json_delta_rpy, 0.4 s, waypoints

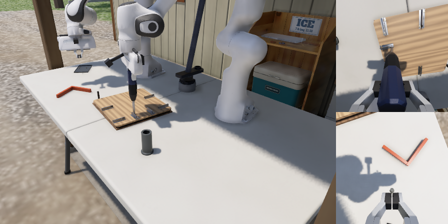R 437 -449 178, 16 38 -91, 92 -40 0, 2. L 423 94 212, 1 -1 -100, -28 -96 0, 33. Camera 945 966 587, -56 -67 -48, -77 64 0

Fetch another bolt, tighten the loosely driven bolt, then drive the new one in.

{"right": {"grip": 0.00}, "left": {"position": {"x": -0.7, "y": 0.6, "z": -4.0}, "rotation": {"roll": 0.2, "pitch": 0.2, "yaw": 0.0}, "grip": 0.00}}
